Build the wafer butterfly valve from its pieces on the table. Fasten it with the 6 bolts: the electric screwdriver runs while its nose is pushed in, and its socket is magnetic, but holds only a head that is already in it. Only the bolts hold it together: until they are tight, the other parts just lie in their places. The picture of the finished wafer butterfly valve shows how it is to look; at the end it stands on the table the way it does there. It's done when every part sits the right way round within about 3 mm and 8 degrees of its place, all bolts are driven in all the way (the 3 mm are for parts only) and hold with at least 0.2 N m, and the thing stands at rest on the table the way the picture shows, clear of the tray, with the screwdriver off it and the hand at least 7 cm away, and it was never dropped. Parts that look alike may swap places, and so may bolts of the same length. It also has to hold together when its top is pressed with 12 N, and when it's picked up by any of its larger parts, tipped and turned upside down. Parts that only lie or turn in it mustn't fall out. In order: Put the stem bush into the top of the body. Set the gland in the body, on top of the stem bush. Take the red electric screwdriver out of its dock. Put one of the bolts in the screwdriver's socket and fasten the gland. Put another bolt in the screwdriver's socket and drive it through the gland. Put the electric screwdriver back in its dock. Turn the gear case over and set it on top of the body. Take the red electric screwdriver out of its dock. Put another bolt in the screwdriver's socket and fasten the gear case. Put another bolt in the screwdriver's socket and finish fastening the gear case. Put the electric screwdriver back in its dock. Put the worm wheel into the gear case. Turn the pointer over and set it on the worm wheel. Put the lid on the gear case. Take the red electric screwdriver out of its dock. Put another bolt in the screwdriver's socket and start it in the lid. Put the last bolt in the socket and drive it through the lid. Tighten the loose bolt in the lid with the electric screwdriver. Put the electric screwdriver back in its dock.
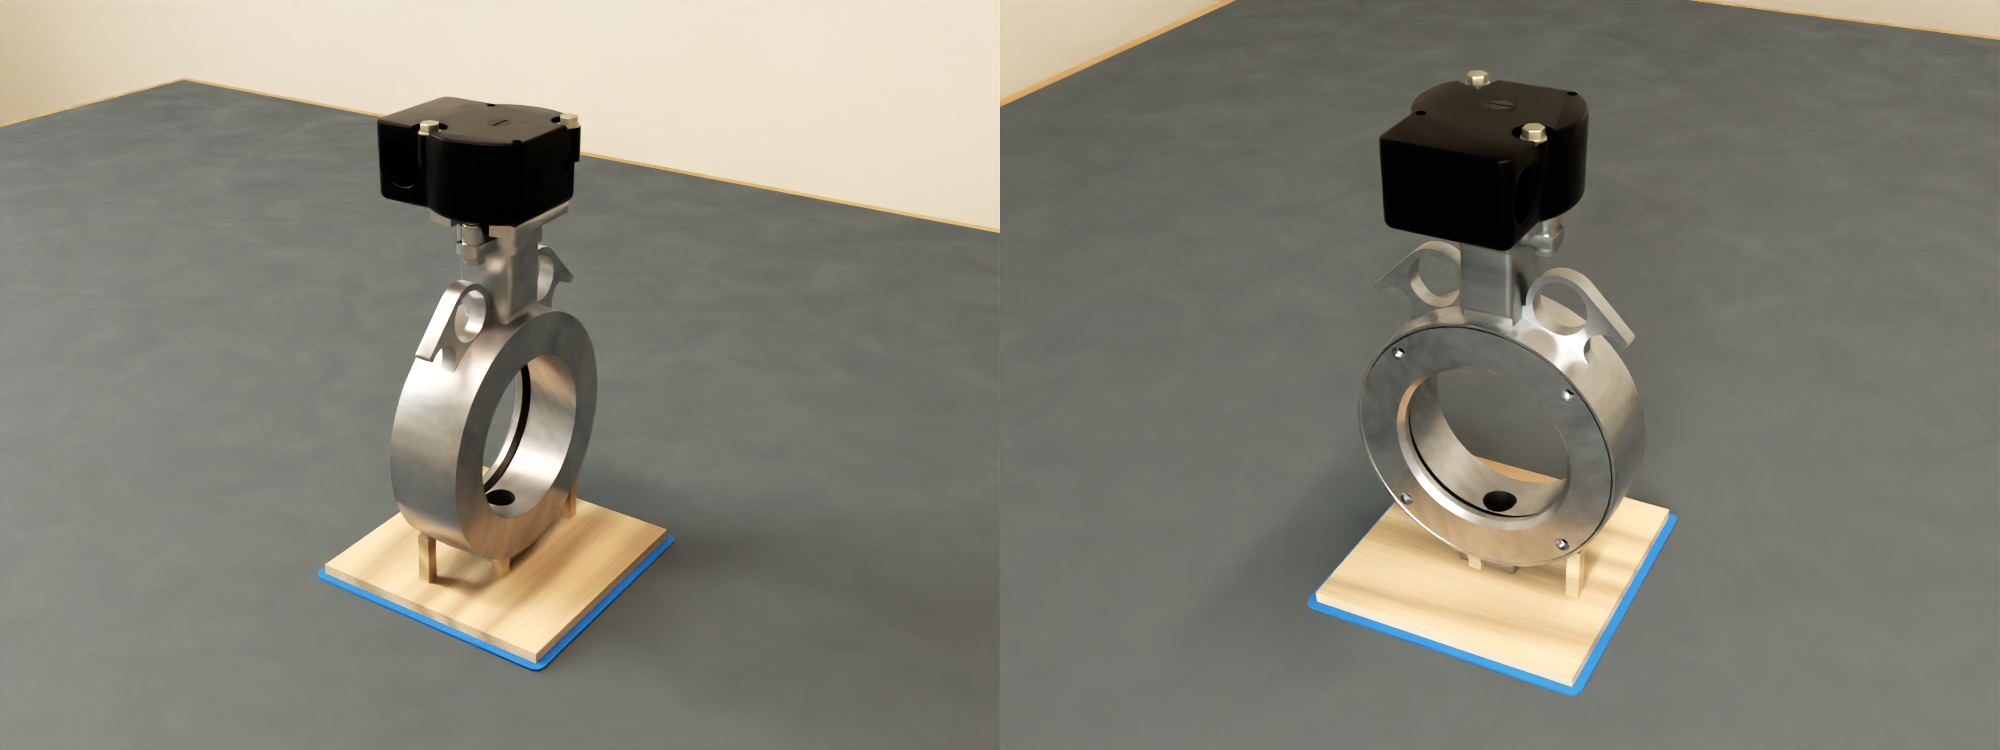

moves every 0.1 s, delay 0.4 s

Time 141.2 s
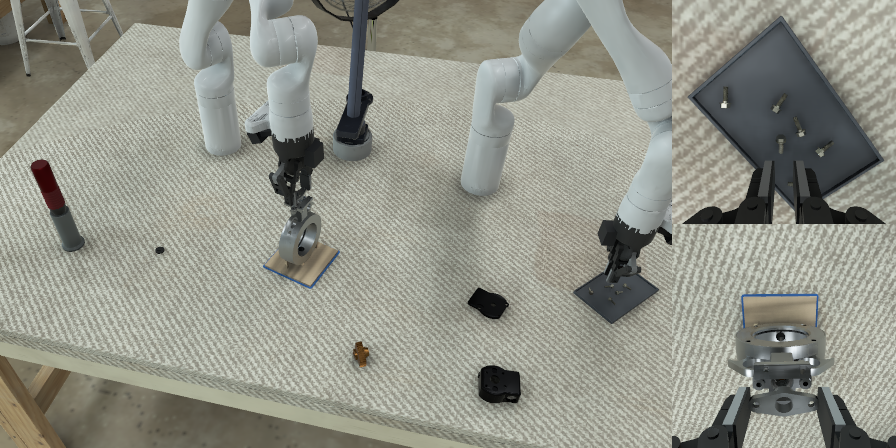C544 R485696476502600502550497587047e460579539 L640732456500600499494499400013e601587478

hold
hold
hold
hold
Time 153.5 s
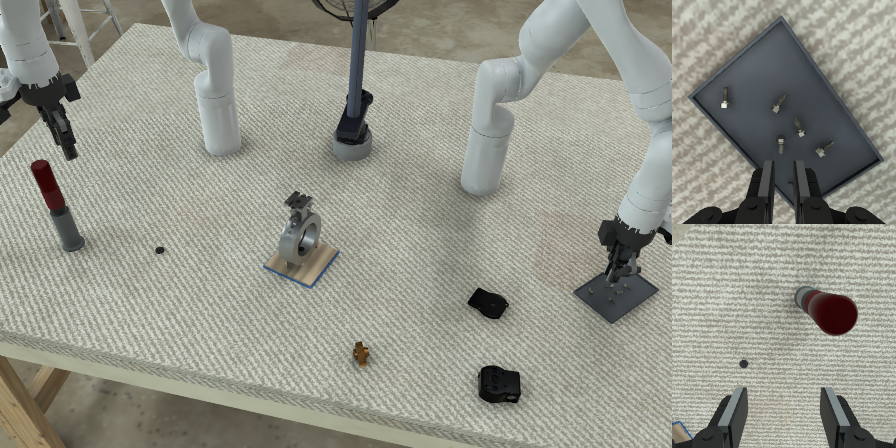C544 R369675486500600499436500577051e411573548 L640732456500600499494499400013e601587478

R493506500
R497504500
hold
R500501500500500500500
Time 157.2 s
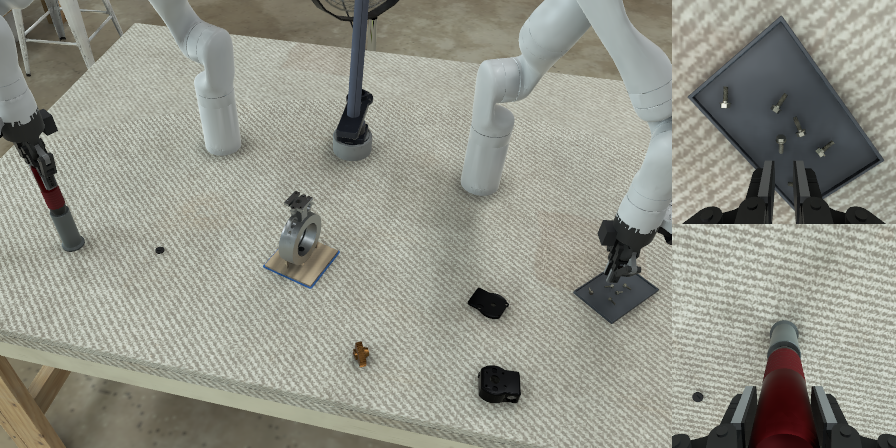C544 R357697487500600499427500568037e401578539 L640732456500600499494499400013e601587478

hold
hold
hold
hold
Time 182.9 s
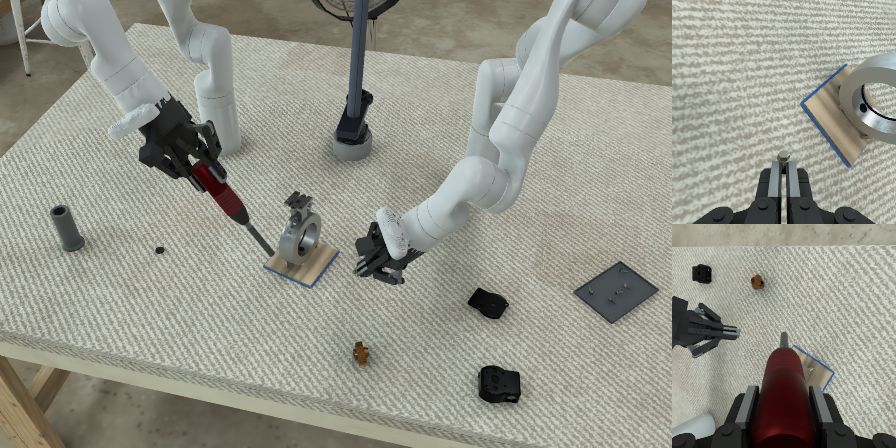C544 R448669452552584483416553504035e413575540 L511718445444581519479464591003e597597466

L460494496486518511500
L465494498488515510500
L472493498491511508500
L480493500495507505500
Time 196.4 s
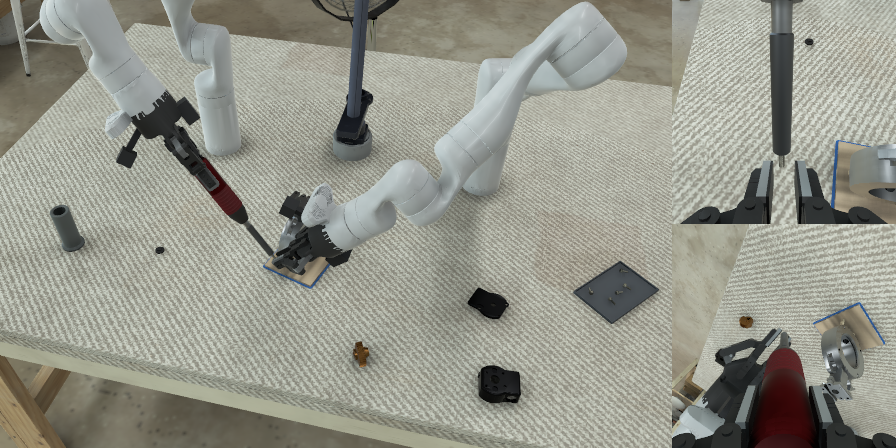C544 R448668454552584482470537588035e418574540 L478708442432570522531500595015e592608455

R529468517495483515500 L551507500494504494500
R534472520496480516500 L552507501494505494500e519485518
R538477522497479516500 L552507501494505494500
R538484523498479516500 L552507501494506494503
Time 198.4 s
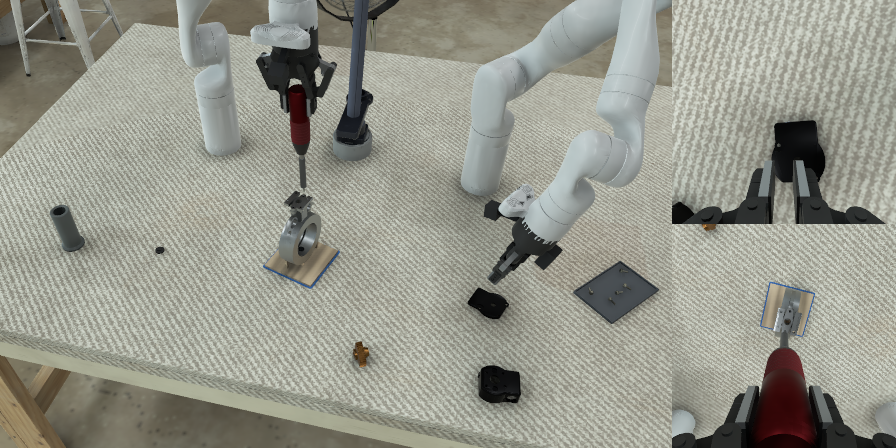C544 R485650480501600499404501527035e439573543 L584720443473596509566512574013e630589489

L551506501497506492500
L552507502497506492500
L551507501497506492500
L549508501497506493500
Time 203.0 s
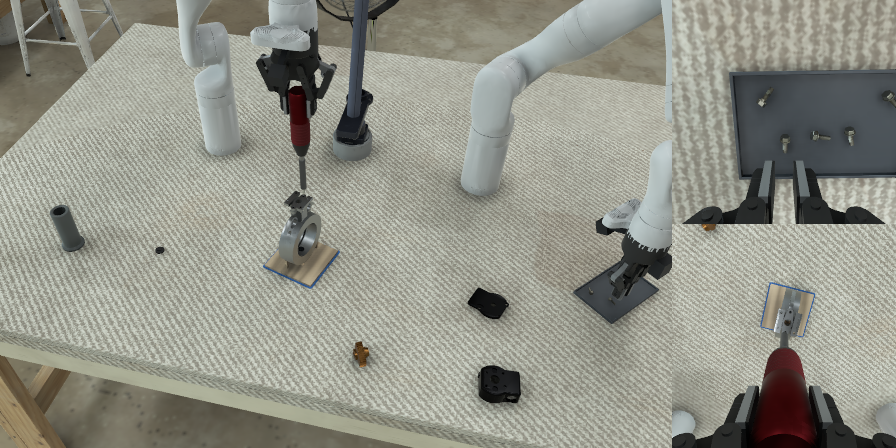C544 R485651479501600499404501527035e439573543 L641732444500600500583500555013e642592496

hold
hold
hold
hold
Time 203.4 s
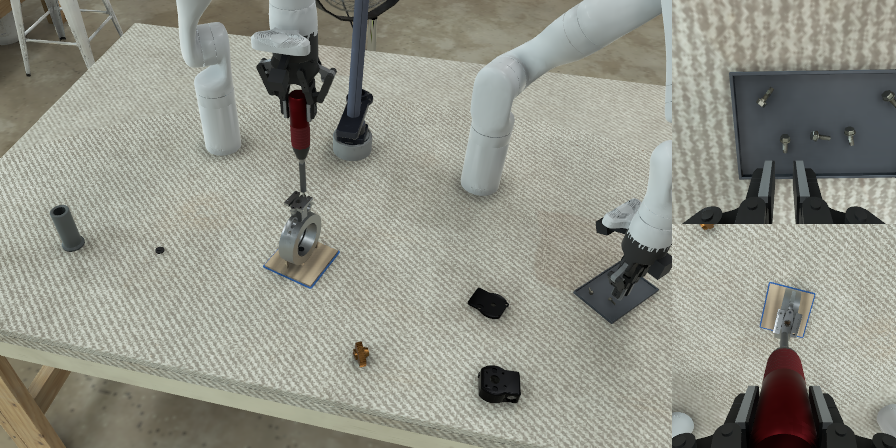C544 R485652479501600499404501527035e439573543 L641732444500600500583500555013e642592496

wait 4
R500500501
R499502501
R499503501
R500502500
R500502500
R500502500
R500502500
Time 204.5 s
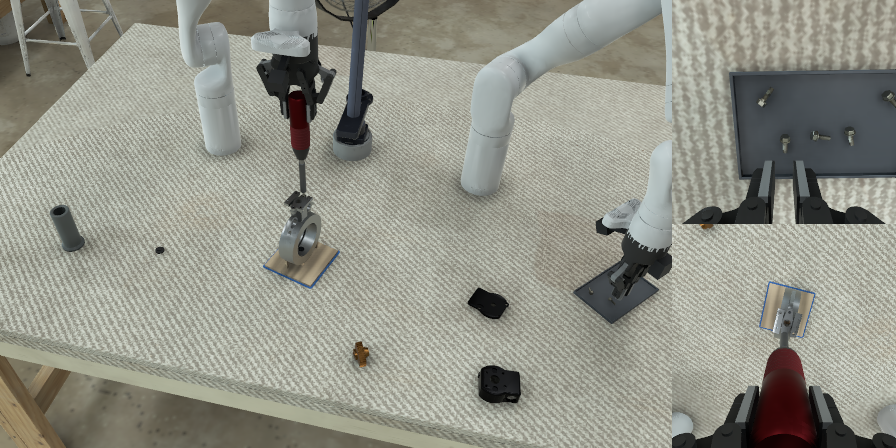C544 R485653480501600499404501527035e439573543 L641732444500600500583500555013e642592496

R500502500
R500502500
R500503500
hold
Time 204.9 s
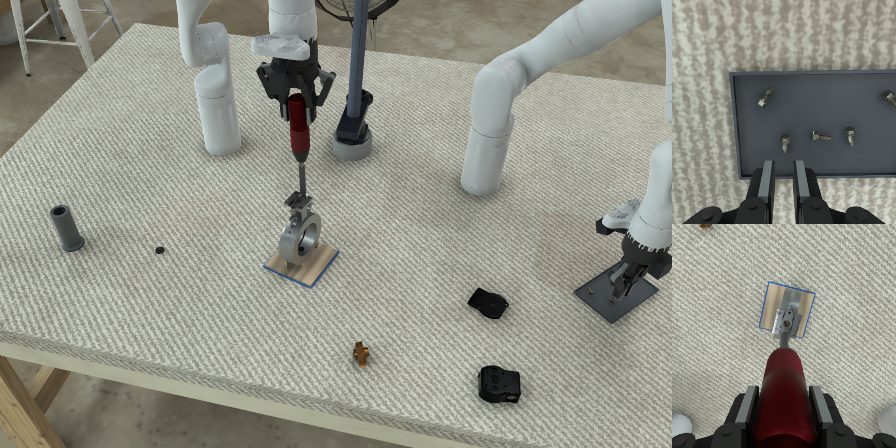C544 R485654480501600499404501527035e439573543 L641732444500600500583500555013e642592496

R500503500
R500503500
hold
hold
hold
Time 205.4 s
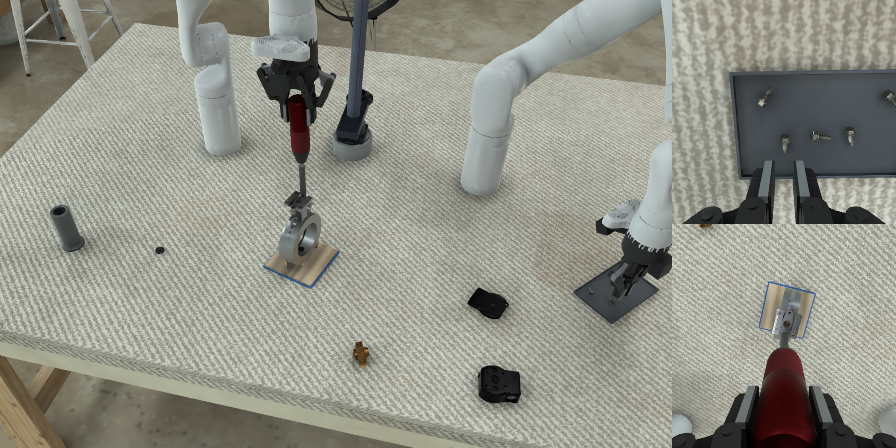C544 R485655480501600499404501527035e439573543 L641732444500600500583500555013e642592496

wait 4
R500502500
R500501500
R500500501
hold
hold
R501501501
hold
hold
R500501501501500500500
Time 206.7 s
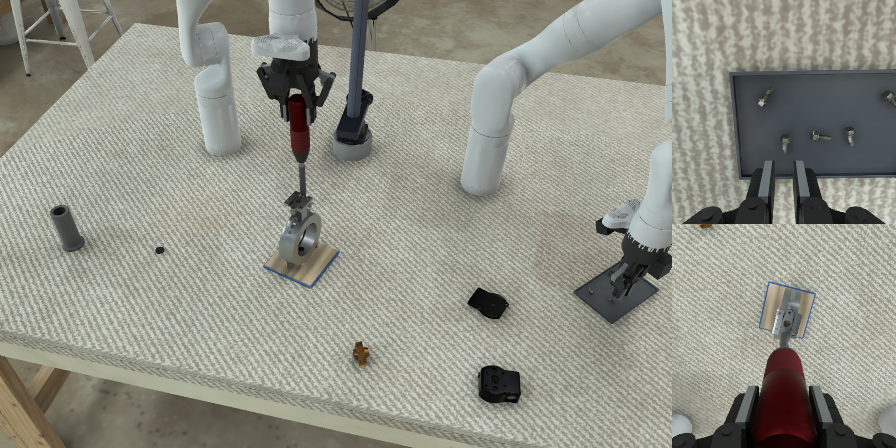C544 R485655480501600498404501527035e439573544 L641732444500600500583500555013e642592496

hold
hold
hold
R500501499
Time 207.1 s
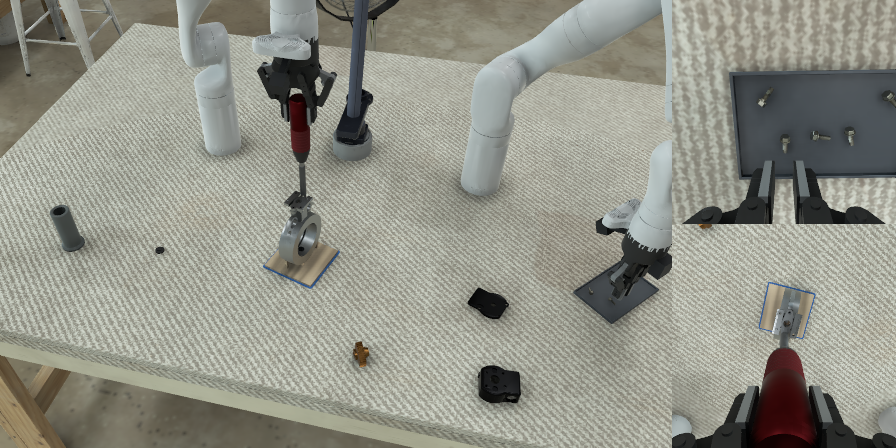C544 R485655480500600498404501527035e439573544 L641732444500600500583500555013e642592496

R500500497
R500500497
R500500498
hold
R501500498
hold
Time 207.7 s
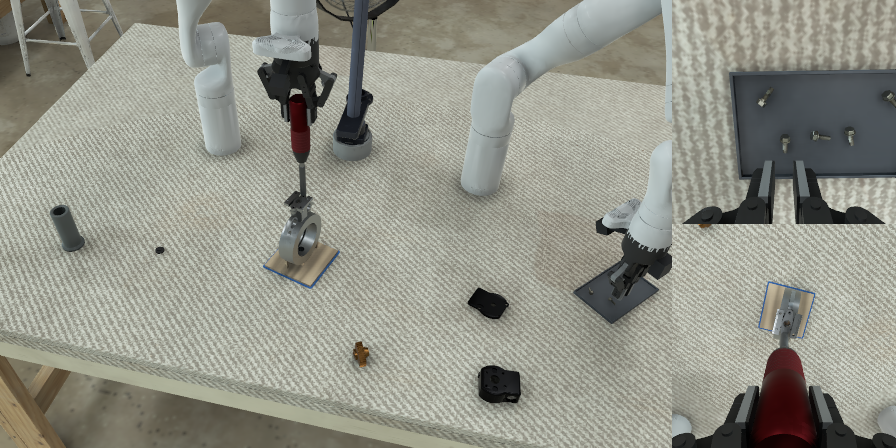C544 R485655479500600499404500527035e439574542 L641732444500600500583500555013e642592496

hold
hold
hold
hold
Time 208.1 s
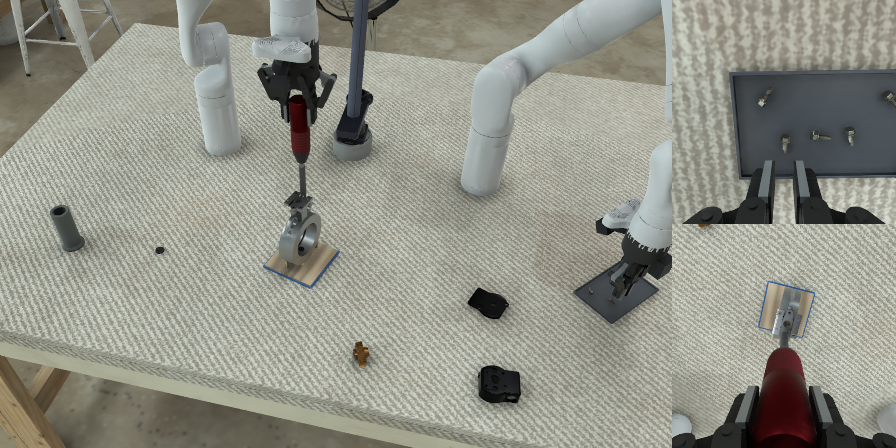C544 R485655479500600500404500527035e440574541 L641732444500600500583500555013e642592496

R500501500
R499502501
R499503502
R499504501
hold
R500504500
hold
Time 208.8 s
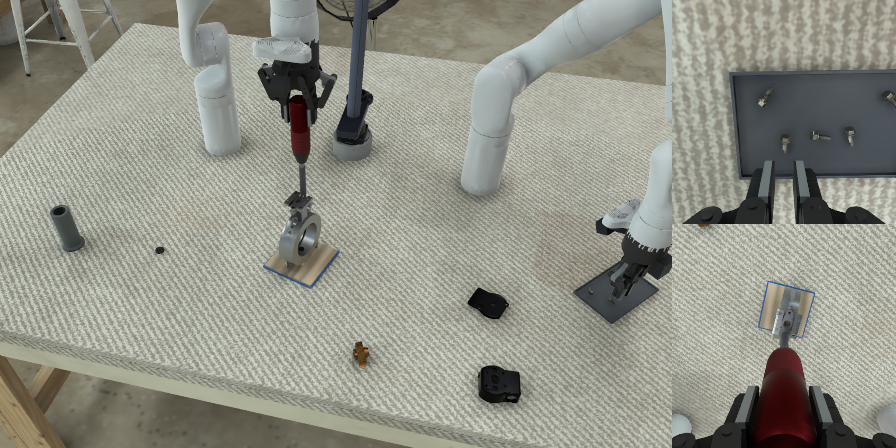C544 R485655479500600499404501527035e439573543 L641732444500600500583500555013e642592496

R500505500
R500505500
hold
R500505500
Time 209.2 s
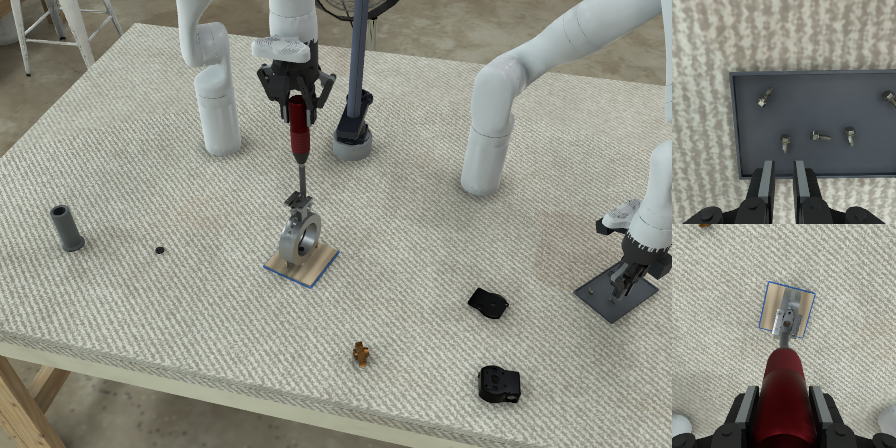C544 R485655479501600499404501527035e439573543 L641732444500600500583500555013e642592496

hold
R500505500
hold
R500505500
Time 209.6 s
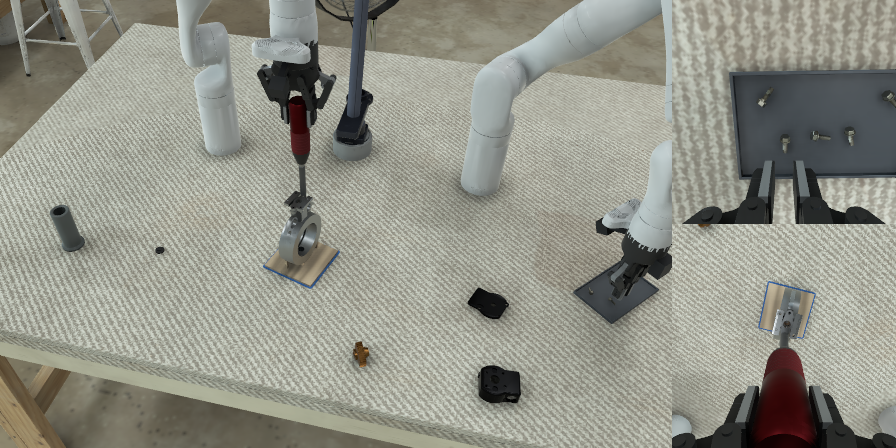C544 R485655479501600499404501527035e439573543 L641732444500600500583500555013e642592496

hold
hold
R500505500
hold
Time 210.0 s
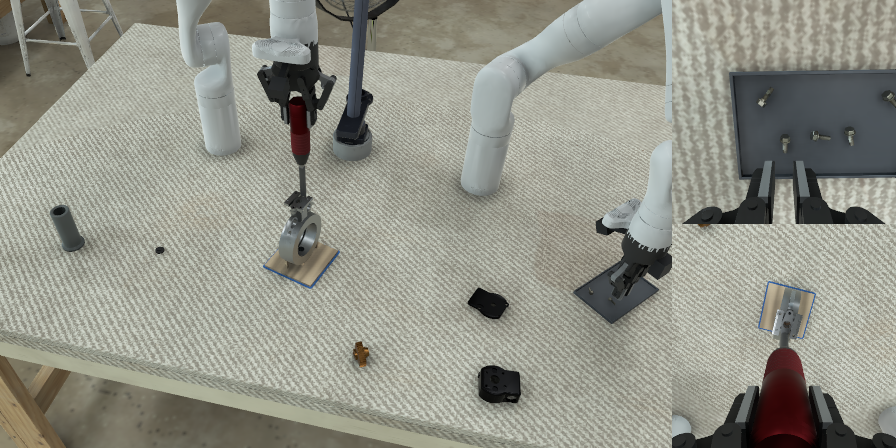C544 R485656479500600499404501527035e439573543 L641732444500600500583500555013e642592496

hold
R500505500
hold
R500505500
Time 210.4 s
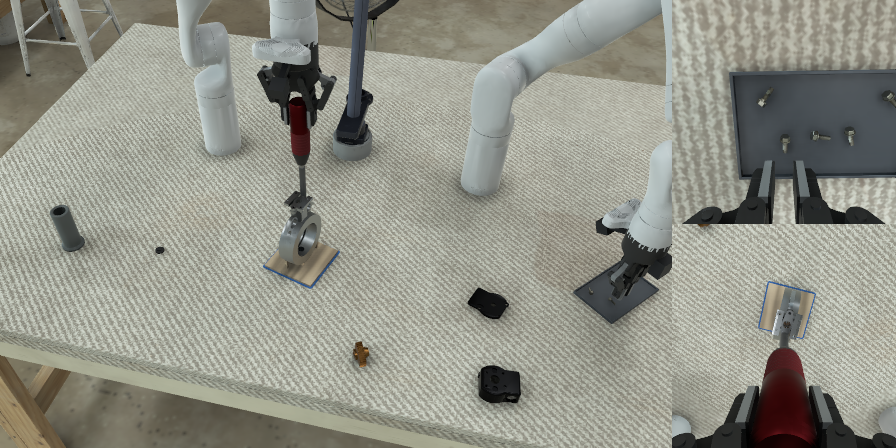C544 R485656479500600499404501527035e439573543 L641732444500600500583500555013e642592496

hold
R500505500
hold
R500505500
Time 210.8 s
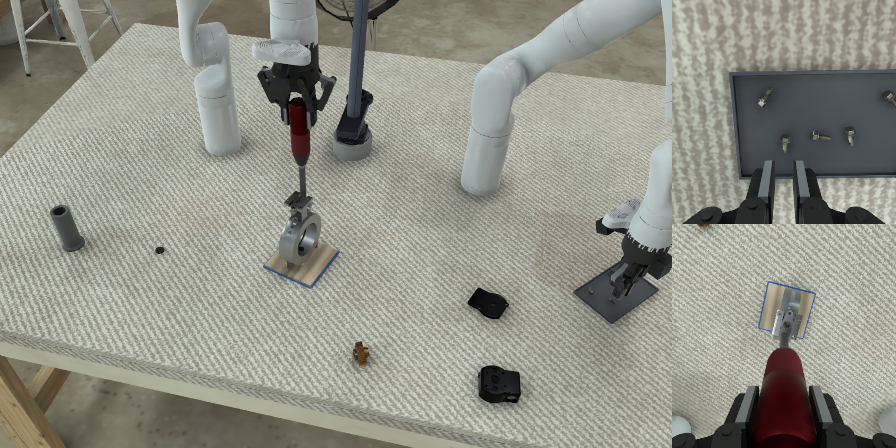C544 R485656479500600499404501527035e439573543 L641732444500600500583500555013e642592496

hold
R500505500
hold
R500505500
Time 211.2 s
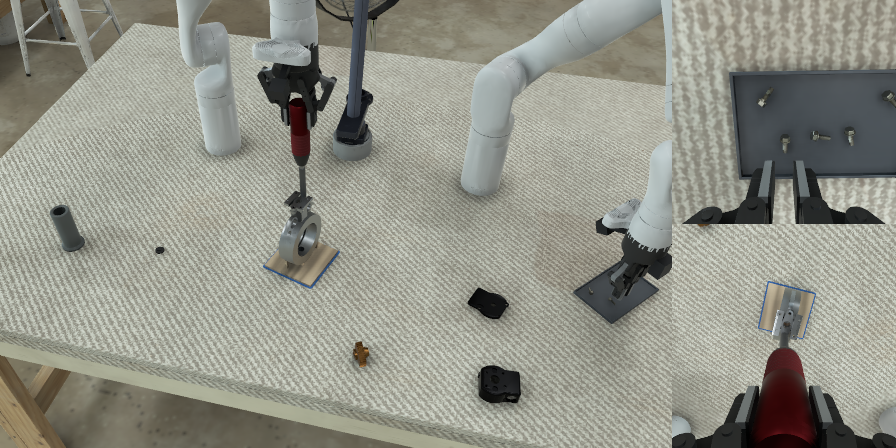C544 R485656479500600499404501527035e439573543 L641732444500600500583500555013e642592496

R500506500
hold
hold
hold
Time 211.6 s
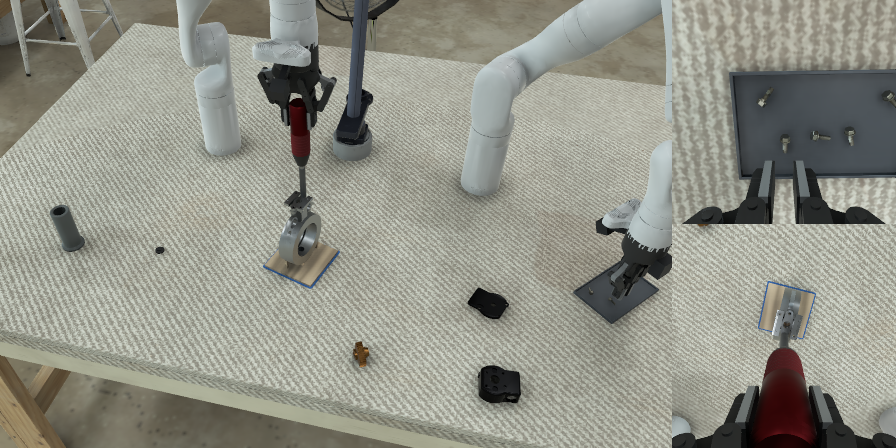C544 R485657479500600499404501527035e439573543 L641732444500600500583500555013e642592496

hold
hold
hold
hold
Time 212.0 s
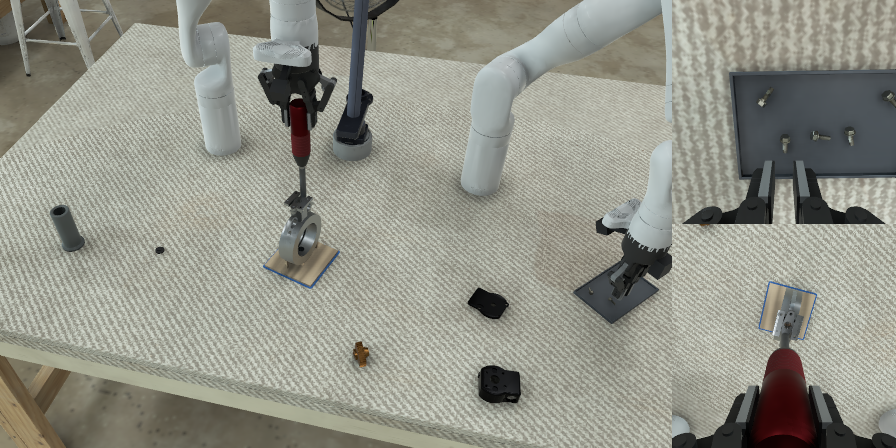C544 R485657479501600499404501527034e439573543 L641732444500600500583500555013e642592496

Re505500502
hold
hold
hold
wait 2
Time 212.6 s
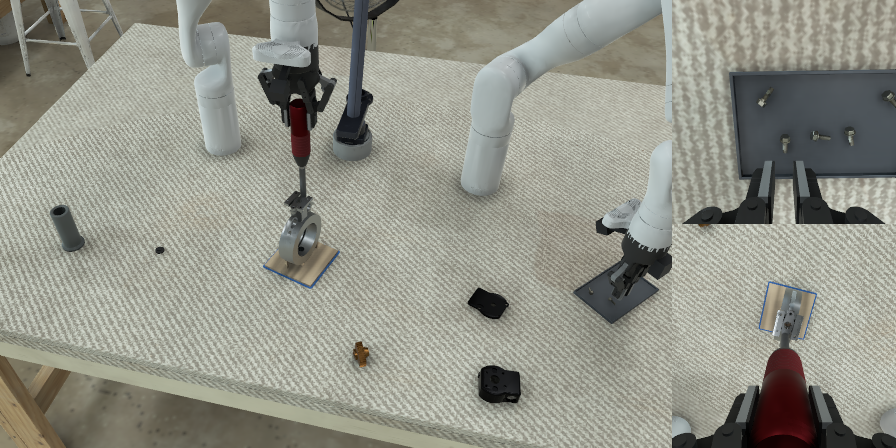C544 R485657479501600499404501527034e440573544 L641732444500600500583500555013e642592496

hold
hold
hold
hold
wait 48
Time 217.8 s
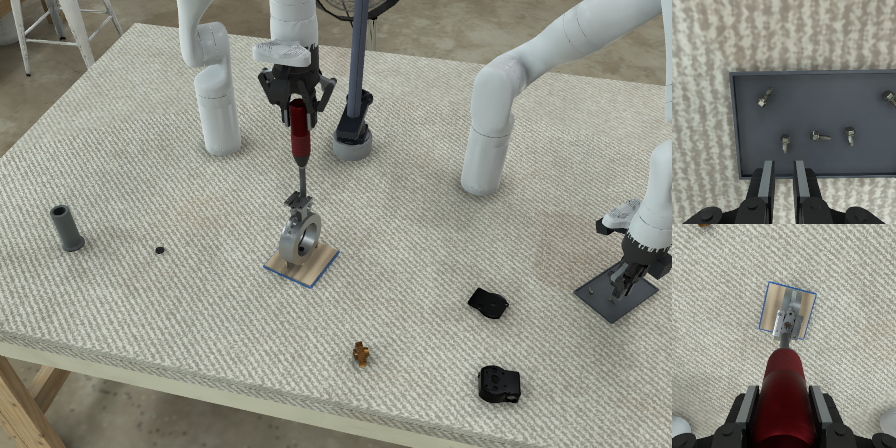C544 R485657479501600499404501527034e440573544 L641732444500600500583500555013e642592496

hold
hold
hold
hold
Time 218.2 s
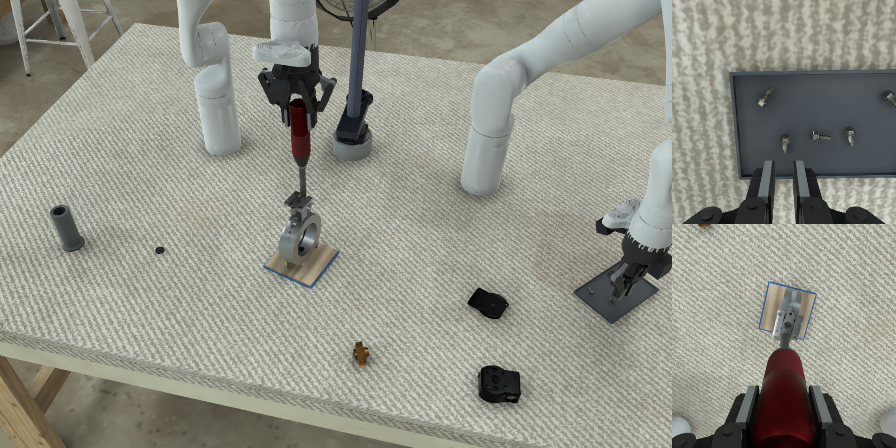C544 R485657479501600499404501527034e440573544 L641732444500600500583500555013e642592496

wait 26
R499504500 L500502500
R499502500 L500504500
R499497500 L500508500
R499491501 L501513500500499500500
R499489501 L501516500500498500500
R500487500 L501515500
R501492499 L500511500
R500497500 L500506500
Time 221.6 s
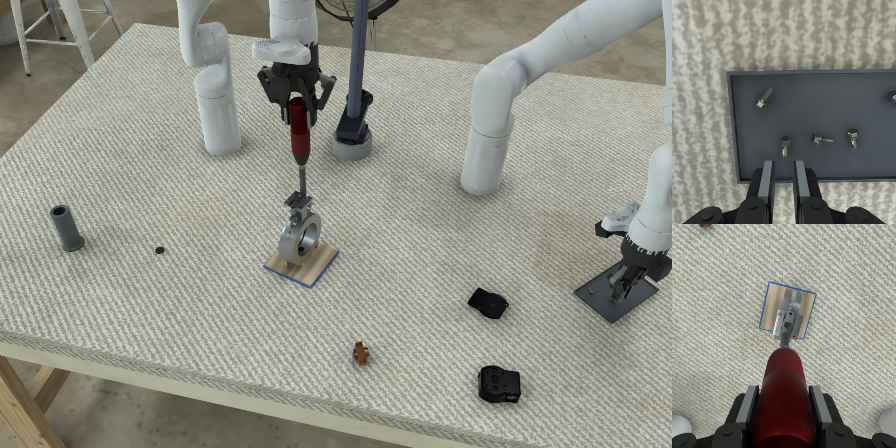C544 R485656479501600499404501527034e440573544 L641735444500600500583500556013e643594493

hold
hold
hold
hold
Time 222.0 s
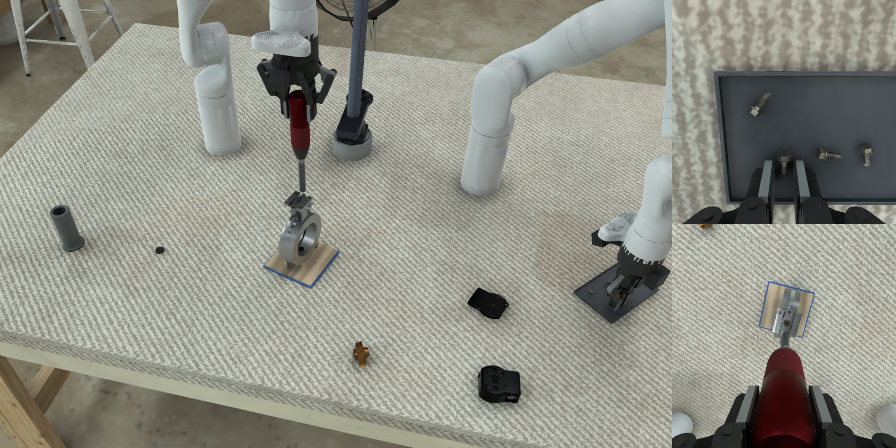C544 R485652479500600499404500527034e440573544 L641740444500600500582500557013e644597491

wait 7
L500501500500500500495
hold
L500501500500500500495
hold
hold
L500501500500500500495
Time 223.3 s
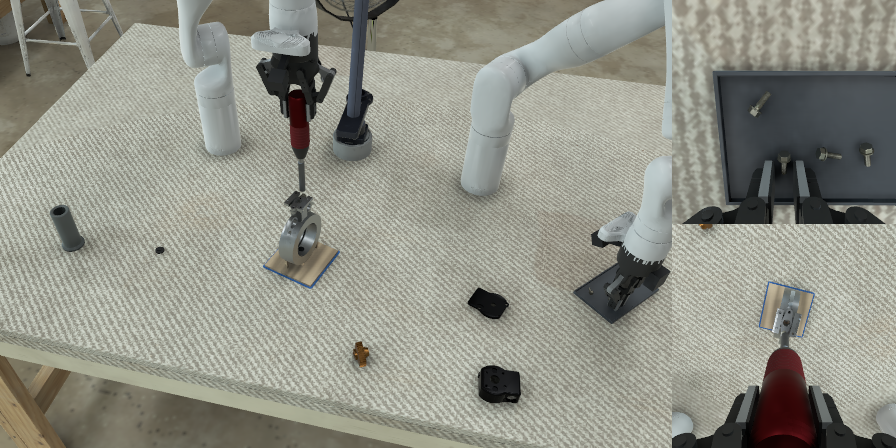C544 R485652479500600499404501527034e440573544 L641740444500600500582500557013e644597491

hold
hold
hold
hold
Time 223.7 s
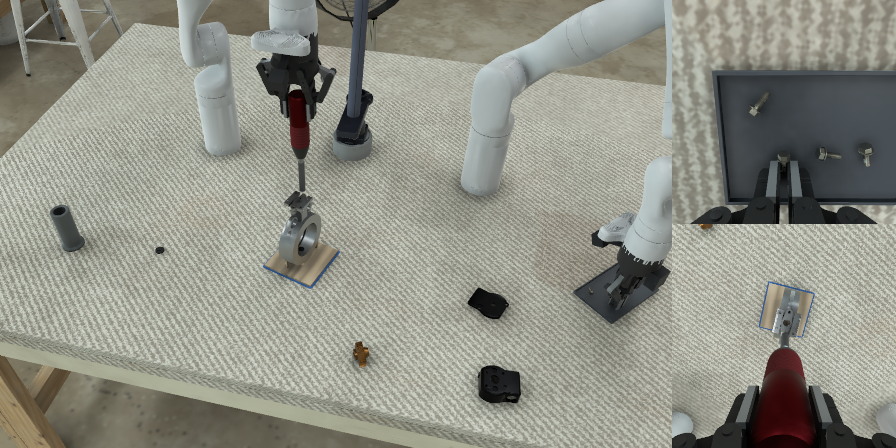C544 R485652479500600499404501527034e440573544 L641740444500600500582500557003e644597491

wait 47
R500498500 L500500500
R500497500
R500494499500499500500 L500496500
R500490498499498499500 L500492500
R500489495497494497500 L497486500500500501500
R500492491495489495500 L491482500501500502500
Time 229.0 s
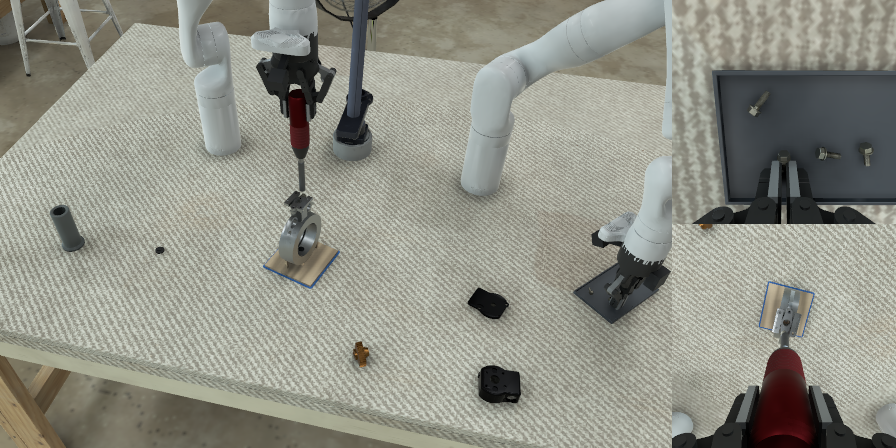C544 R485652479500600499404501527034e440573544 L641740444500600500582500557003e645597491

R501499486493484493500 L481482499502499503500
R501505483490481491500e478496510 L468486500505498505500
R501509483488479491500e474496510 L457490500506497506500
R500510482488480492500e476497510 L453492500506497507500
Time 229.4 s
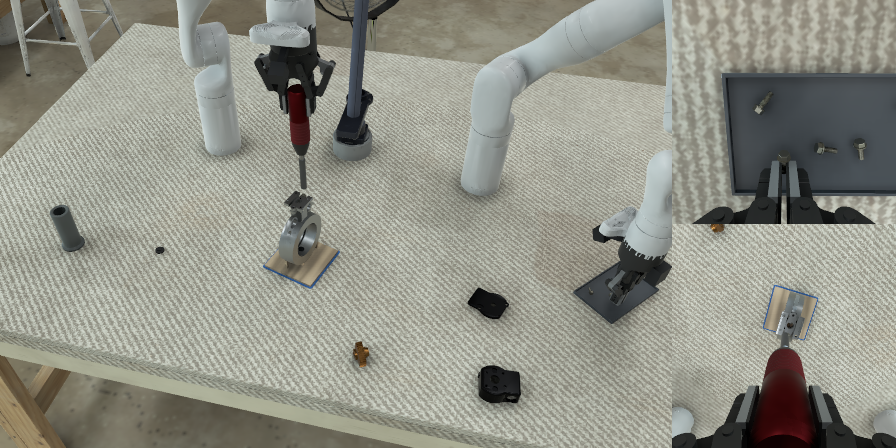C544 R485649477505600495402505518034e439573545 L640735444499600500582501557003e643594494

R501511482488480492500e479498507 L452494500506497508500
R501513482487481493500e478499504 L449493500507497508500
R502515485488484494500 L447493501508497508500
R503515488491489496500 L448492501507497508500
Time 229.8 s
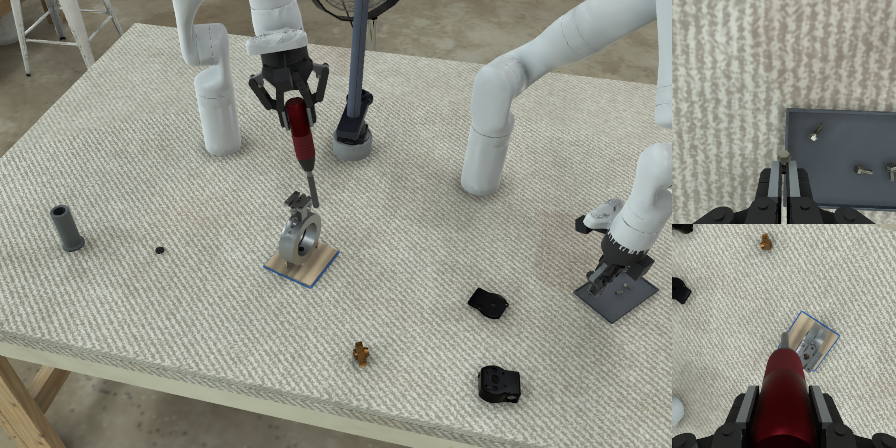C544 R485653469519597483402517487034e430571549 L623730444491599507580503560003e639593491

R504513491495494498500 L449493501507497508500
R504511495498497499500 L448493501507497508500
R503508497 L447492500508497508500
R502504499 L448492499508496508500
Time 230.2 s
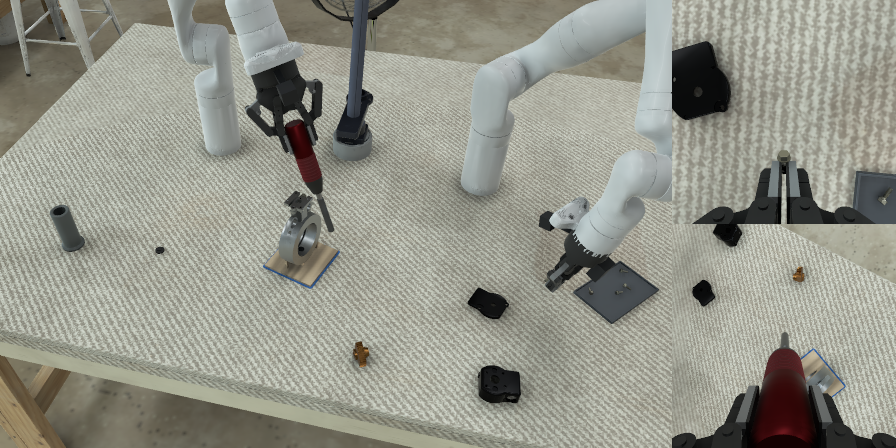C544 R486659462532591474410521462034e423571549 L601727444480597516576505564003e636595485

L448493500508497508500
R500499500 L449492500507497508500
L448492500507497508500
L447492501508497508500
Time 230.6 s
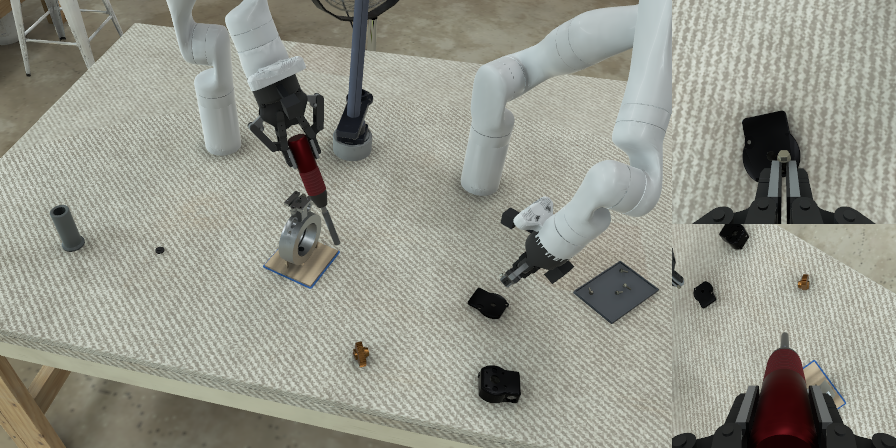C544 R487663461533591474411521459034e423572547 L579723444468591526572506569003e632599477

L447492501508497508500
L448492501508497507500
L448492501508497507500
L448493500508497507500
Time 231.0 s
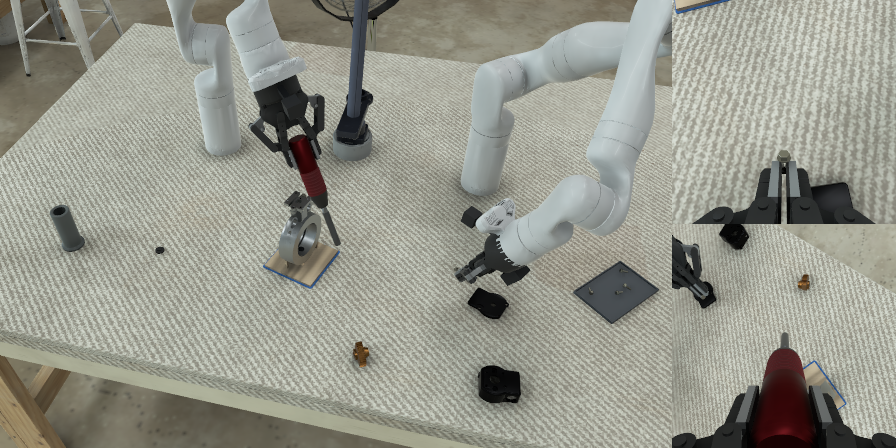C544 R487663461533591474411521459034e423572547 L556720444457584534569506572003e627604468

L448492500508497508500
L448492500508498508500
L451492501508498507500
L457490501507498506500
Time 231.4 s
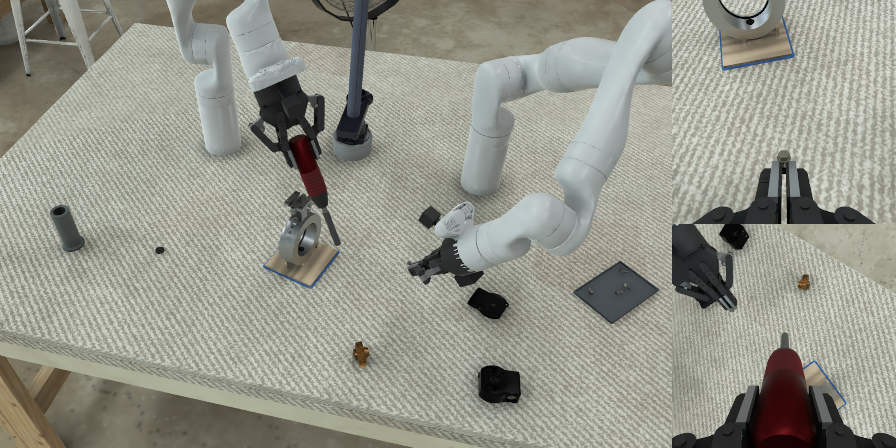C544 R487663461533591474411521459034e423572547 L534716444448574542565503576003e621612458

L467490501505498504500e485507492
L479490501
L490492502501499502500
L497495500
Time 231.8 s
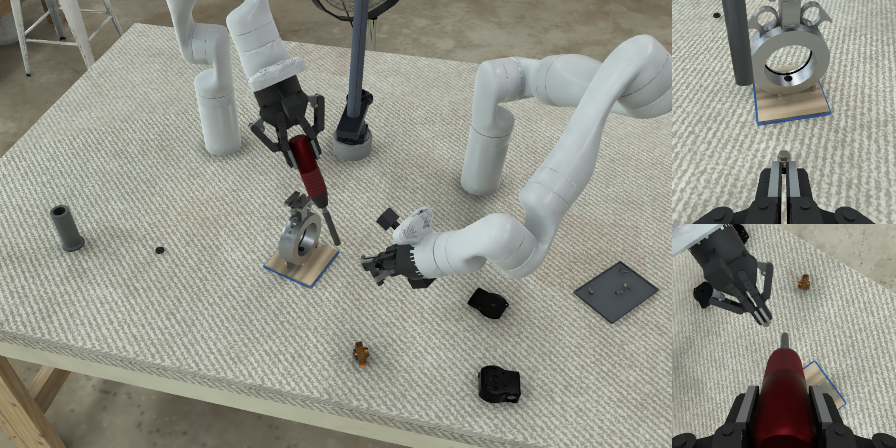C544 R487663461533591474411521459034e423572547 L513713445440563548563500578003e613620450

L500499500
R500499500 L500498500
L500499500
hold
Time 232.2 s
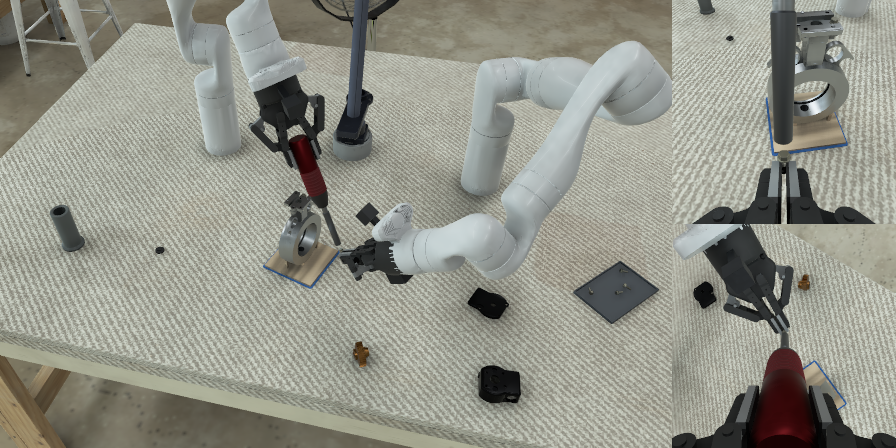C544 R487663461533591474411521459034e423572547 L507709445437561549562500579003e610620449

hold
hold
hold
hold
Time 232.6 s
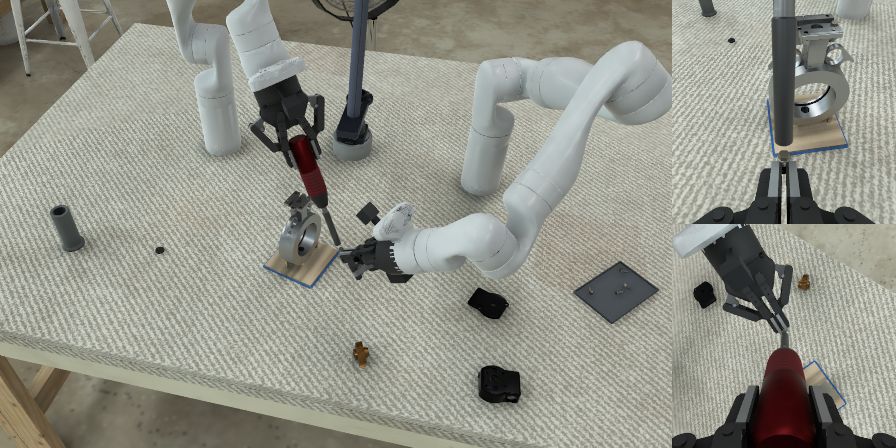C544 R487663461533591474411521459034e423572547 L507709445437560549562500579003e610620449

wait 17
L499499501
L498498502
L497496502501500501500
L497496502
L498497501500500501500
hold
L500498500
